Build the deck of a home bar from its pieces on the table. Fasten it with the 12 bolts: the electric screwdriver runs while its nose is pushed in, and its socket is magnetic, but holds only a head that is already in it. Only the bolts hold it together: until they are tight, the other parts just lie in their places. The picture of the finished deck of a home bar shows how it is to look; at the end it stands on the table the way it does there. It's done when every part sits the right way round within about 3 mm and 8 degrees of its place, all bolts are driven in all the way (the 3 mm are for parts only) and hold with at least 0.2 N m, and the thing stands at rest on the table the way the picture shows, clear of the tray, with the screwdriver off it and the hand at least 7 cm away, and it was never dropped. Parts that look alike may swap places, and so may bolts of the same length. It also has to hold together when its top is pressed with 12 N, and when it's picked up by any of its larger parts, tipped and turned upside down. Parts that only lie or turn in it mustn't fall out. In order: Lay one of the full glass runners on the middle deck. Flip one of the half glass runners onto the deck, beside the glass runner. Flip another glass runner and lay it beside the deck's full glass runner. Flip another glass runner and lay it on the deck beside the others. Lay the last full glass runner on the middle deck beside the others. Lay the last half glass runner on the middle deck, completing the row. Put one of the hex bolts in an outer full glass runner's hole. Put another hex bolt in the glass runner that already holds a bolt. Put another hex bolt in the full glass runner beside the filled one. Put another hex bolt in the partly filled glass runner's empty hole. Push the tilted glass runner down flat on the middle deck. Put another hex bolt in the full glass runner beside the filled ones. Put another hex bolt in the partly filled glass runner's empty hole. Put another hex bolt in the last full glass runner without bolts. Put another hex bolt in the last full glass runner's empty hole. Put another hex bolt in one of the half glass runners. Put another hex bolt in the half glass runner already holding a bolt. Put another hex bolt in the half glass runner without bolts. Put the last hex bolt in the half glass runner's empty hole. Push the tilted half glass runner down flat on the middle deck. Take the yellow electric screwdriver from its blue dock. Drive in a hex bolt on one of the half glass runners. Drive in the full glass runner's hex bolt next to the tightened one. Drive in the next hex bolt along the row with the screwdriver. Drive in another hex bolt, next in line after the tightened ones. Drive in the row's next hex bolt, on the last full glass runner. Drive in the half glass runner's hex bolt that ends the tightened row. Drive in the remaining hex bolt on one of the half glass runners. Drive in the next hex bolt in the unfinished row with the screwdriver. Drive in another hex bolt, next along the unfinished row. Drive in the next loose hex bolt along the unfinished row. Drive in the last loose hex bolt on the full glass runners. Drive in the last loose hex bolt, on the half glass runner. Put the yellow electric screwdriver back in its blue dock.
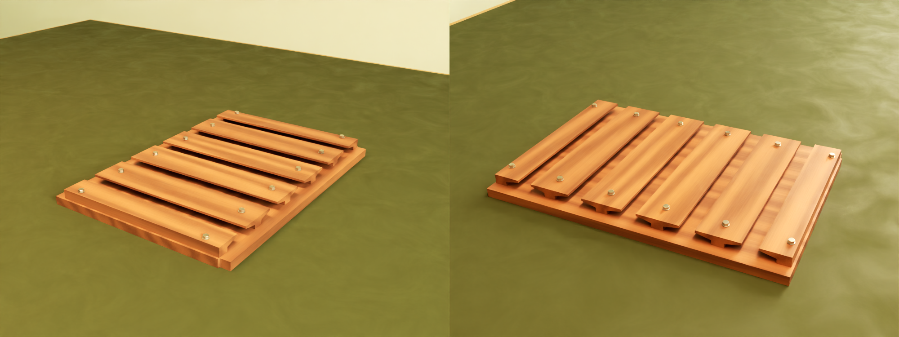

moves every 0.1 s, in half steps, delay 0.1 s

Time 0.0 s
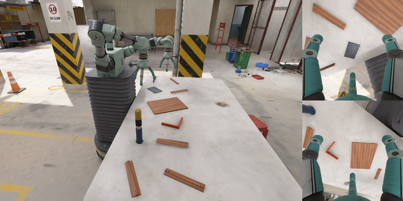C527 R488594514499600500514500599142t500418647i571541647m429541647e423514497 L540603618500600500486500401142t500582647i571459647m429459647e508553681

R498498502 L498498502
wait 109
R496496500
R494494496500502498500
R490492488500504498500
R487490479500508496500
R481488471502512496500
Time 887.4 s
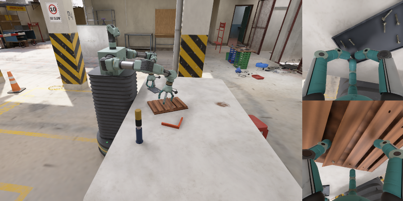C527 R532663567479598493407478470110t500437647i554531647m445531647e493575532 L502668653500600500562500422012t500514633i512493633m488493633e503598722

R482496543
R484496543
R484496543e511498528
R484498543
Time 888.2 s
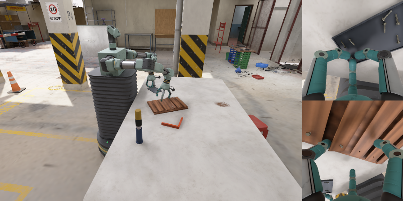C527 R528663581479598493407478470110t500437647i554531647m445531647e495575538 L502668653500600500562500422012t500514633i512493633m488493633e503598722

R487486532
R489472520
R494462510
R496462504
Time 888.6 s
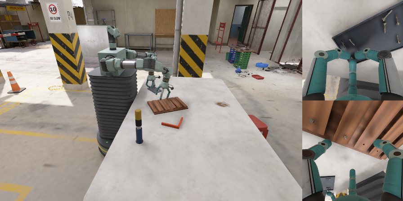C527 R526661585479598493407478470110t500437647i554531647m445531647e496574541 L502668653500600500562500422012t500514633i512493633m488493633e503598722

R496470502
R498482500
hold
hold
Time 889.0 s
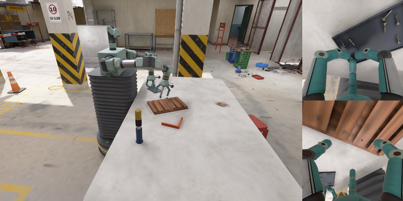C527 R526657586479598493407478470110t500437647i554531647m445531647e496571541 L502668653500600500562500422012t500514633i512493633m488493633e503598722

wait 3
R500496496t500502500i497499500m502499500
R504496488502500496500t500513500i484491500m515492500
R513492474502500494500t500523499i472484498m528484498
R524490457504500488500t500534494i459476489m541476489
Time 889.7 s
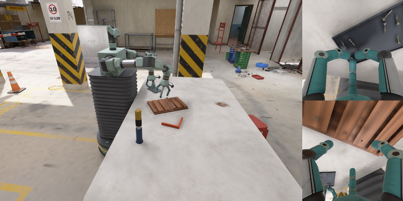C527 R526657585480598493407479470092t500445647i546527647m453527647e496571541 L502668653500600500562500422012t500514633i512493633m488493633e503598722

R536486439507500484500t500529493i467481488m533481488
R547482424507500478500t500527491i472484486m529484485
R551480414507500476500t500514495i487492493m514492492
R551480414507500476500t500498502i504502504m496502504
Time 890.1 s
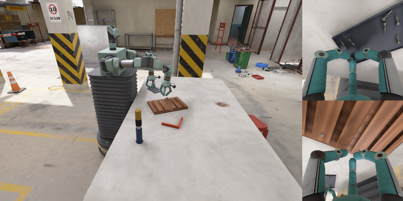C527 R532655576488599497406487470006t500482639i507504634m493504634e493570534 L502668653500600500562500422012t500514633i512493633m488493633e503598722

R543484426507500480500t500483507i520513511m480512511
R532488443505500484500t500478508i526516512m474516512
R522492461t500486504
hold
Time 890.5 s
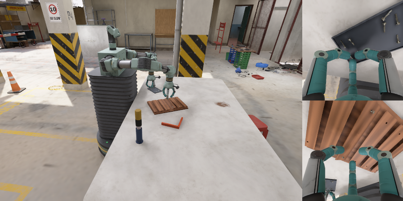C527 R539653566498600500405498469047t500466646i526515646m474515645e488569526 L502668653500600500562500422012t500514633i512493633m488493633e503598722

hold
Rt500498500
Rt500499500
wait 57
R496496502t500494500i505503500m495503500
R490498510500500506500
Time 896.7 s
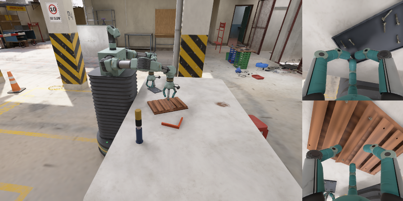C527 R541653564499600500405499469059t500462646i533519647m467519647e488569524 L502668653500600500562500422012t500514633i512493633m488493633e503598722

R479498521498498512500
R469498533493498520500t500490501i509506500m491505500
R460498541491498524500t500495500i505503500m495503500
R456498542491500526500t500489500i510506500m490506500
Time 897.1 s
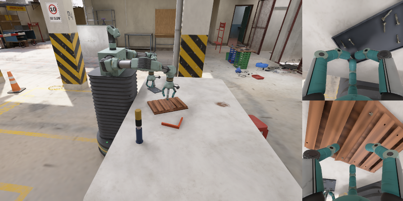C527 R538653566495600499405494469073t500455647i538522647m461522647e489569526 L502668653500600500562500422012t500514633i512493633m488493633e503598722

R457502538491500526500t500496500i504502500m496502500
R467510529t500489500i510506500m491506500
R479516519496500512500t500490500i509505500m491505500
R490522510
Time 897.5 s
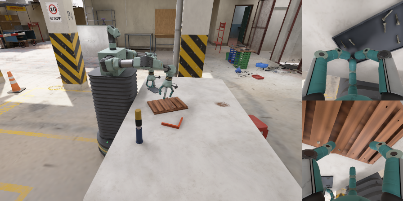C527 R532654572482598494407481469092t500445647i547527647m453527647e492569533 L502668653500600500562500422012t500514633i512493633m488493633e503598722

R494522506i504502499
R496520502
R498516500
R498514500
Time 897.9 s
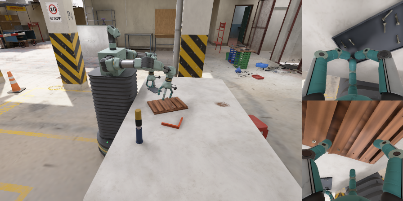C527 R531657573479598493407478469109t500437647i554531647m446531647e493571535 L502668653500600500562500422012t500514633i512493633m488493633e503598722

R498512498
R498510498
R498508498
hold
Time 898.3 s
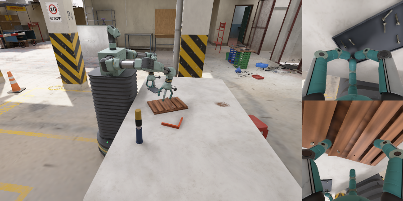C527 R531660573479598493407478469110t500437647i555531646m446531647e494573535 L502668653500600500562500422012t500514633i512493633m488493633e503598722

hold
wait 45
R496498500
R494498500
hold
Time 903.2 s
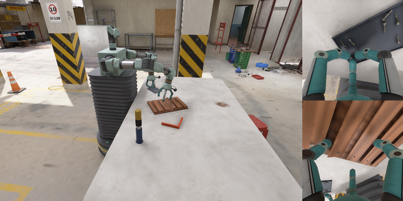C527 R531660573479598493407478469110t500437647i555531646m446531647e494573535 L502668653500600500562500422012t500514633i512493633m488493633e503598722

R492498498
R492498498
R492498498
R492498498
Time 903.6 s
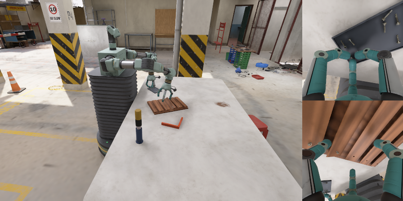C527 R530661573479598493407478469110t500437647i555531646m446531647e494573535 L502668653500600500562500422012t500514633i512493633m488493633e503598722

hold
hold
hold
hold
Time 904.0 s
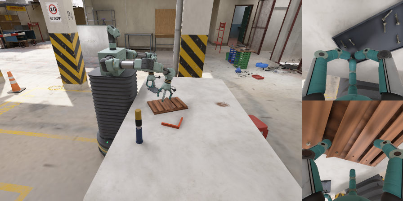C527 R530661573479598493407478469110t500437647i555531646m446531647e493573534 L502668653500600500562500422012t500514633i512493633m488493633e503598722

hold
hold
hold
hold
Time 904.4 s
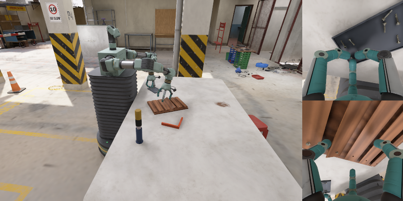C527 R530661573479598493407478469110t500437647i555531646m446531647e493573534 L502668653500600500562500422012t500514633i512493633m488493633e503598722

hold
hold
hold
hold
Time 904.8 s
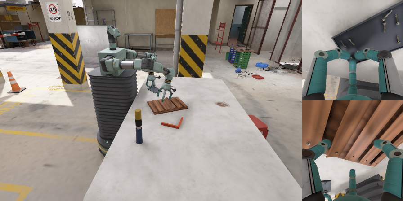C527 R530661573479598493407478469110t500437647i555531646m446531647e493573534 L502668653500600500562500422012t500514633i512493633m488493633e503598722

hold
R496496498
R494496498
hold
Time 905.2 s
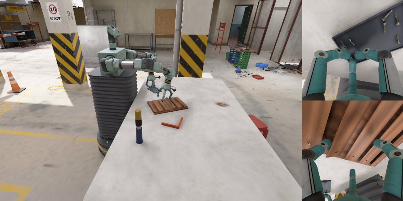C527 R530661573479598493407478469110t500437647i555531646m446531647e493573534 L502668653500600500562500422012t500514633i512493633m488493633e503598722

hold
hold
hold
hold
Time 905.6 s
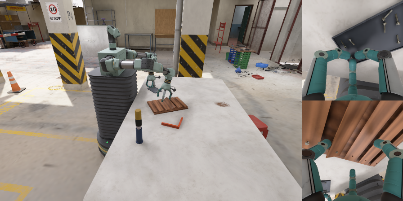C527 R529660573479598493407478469110t500437647i555531646m446531647e493573534 L502668653500600500562500422012t500514633i512493633m488493633e503598722

hold
hold
hold
hold
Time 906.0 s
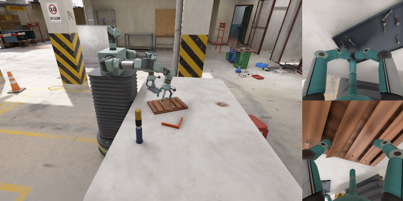C527 R529660573479598493407478469110t500437647i555531646m446531647e493573534 L502668653500600500562500422012t500514633i512493633m488493633e503598722

hold
hold
hold
R496498500502502500500
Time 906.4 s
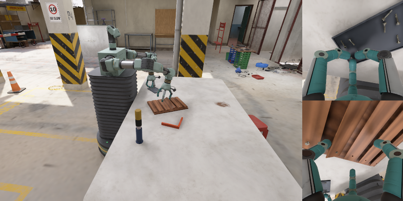C527 R529660573479598493407478469110t500437647i555531646m446531647e493573534 L502668653500600500562500422012t500514633i512493633m488493633e503598722

hold
hold
R496498500500500500500
hold
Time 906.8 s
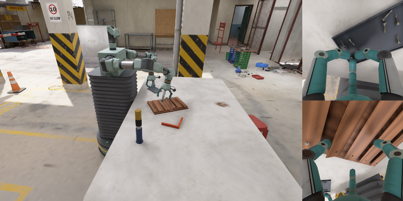C527 R529660573479598494407478470110t500437647i555531646m446531647e493573533 L502668653500600500562500422012t500514633i512493633m488493633e503598722

hold
hold
hold
hold
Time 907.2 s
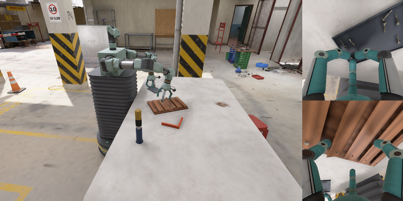C527 R529661573479598494407478470110t500437647i555531646m446531647e493573533 L502668653500600500562500422012t500514633i512493633m488493633e503598722

hold
hold
hold
hold
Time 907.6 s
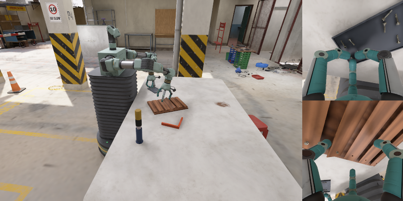C527 R529660573479598494407478470110t500437647i555531646m446531647e493573533 L502668653500600500562500422012t500514633i512493633m488493633e503598722

R498496498
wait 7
R498498500
hold
hold
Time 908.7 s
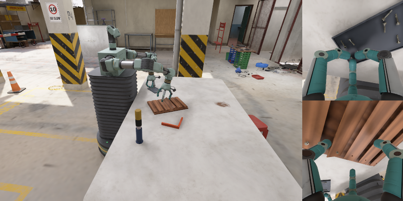C527 R529660572479598494407478470110t500437647i555531646m446531647e493573533 L502668653500600500562500422012t500514633i512493633m488493633e503598722

hold
hold
hold
hold
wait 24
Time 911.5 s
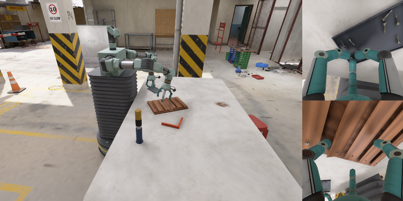C527 R529660572479598494407478470110t500437647i555531646m446531647e493573533 L502668653500600500562500422012t500514633i512493633m488493633e503598722

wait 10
R500496500
hold
R504496502
R504494502
R504490502
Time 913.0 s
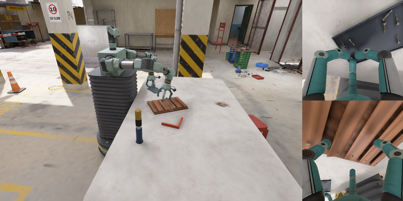C527 R530660573479598494407478470110t500437647i555531646m446531647e493573534 L502668653500600500562500422012t500514633i512493633m488493633e503598722

R504486502
R502478500
R500474500
R498472502
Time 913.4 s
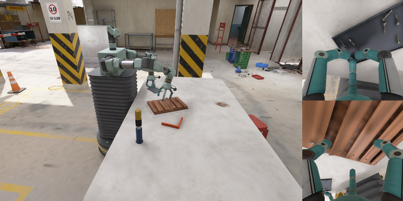C527 R531658573479598494407478470110t500437647i555531646m446531647e493572534 L502668653500600500562500422012t500514633i512493633m488493633e503598722

R490472506
R475476517
R457480530
R444484540
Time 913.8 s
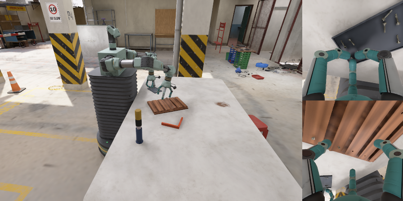C527 R529655574479598494407478470110t500437647i555531646m446531647e493570534 L502668653500600500562500422012t500514633i512493633m488493633e503598722

R442490544
R451500538
R463512531
R473522523
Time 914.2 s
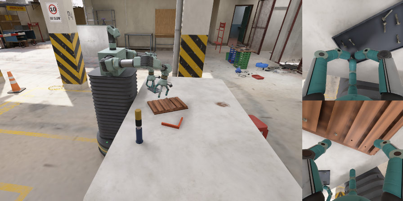C527 R521654580480598494407479470110t500437647i555531646m446531647e492568534 L502668653500600500562500422012t500514633i512493633m488493633e503598722

R479526517
R488526510
R492522504
R496520500
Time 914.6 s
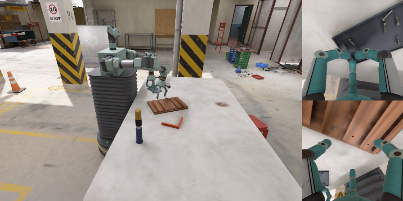C527 R519658583479598494407478470110t500437647i555531646m446531647e493570535 L502668653500600500562500422012t500514633i512493633m488493633e503598722

R498518500
R498518500
R500516500
R498514500
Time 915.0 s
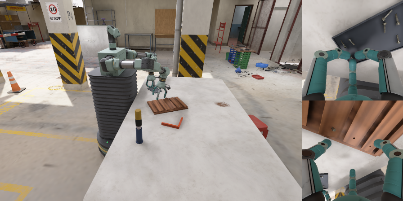C527 R519661583479598494407478470110t500437647i555531646m446531647e494573535 L502668653500600500562500422012t500514633i512493633m488493633e503598722

R498512498
R498506496
R498502494
hold
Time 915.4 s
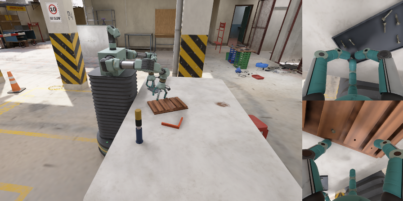C527 R519663583479598494407478470110t500437647i555531646m446531647e494574535 L502668653500600500562500422012t500514633i512493633m488493633e503598722

R498498496
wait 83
R498498498
hold
R498498496498500500500
hold
hold
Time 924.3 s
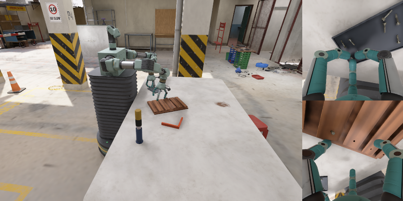C527 R519663582479598494407478470110t500437647i555531646m446531647e494574535 L502668653500600500562500422012t500514633i512493633m488493633e503598722

hold
hold
hold
hold
hold
hold
hold
R498498498
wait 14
R498498498
hold
hold
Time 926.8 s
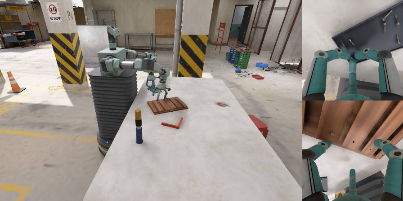C527 R519663582479598493407478470110t500437647i555531646m446531647e494574535 L502668653500600500562500422012t500514633i512493633m488493633e503598722

hold
hold
hold
hold
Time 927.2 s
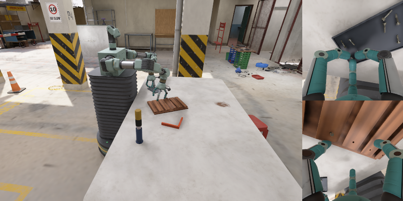C527 R519663582479598493407478470110t500437647i555531646m446531647e494574535 L502668653500600500562500422012t500514633i512493633m488493633e503598722

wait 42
R498496498
hold
R498496496
hold
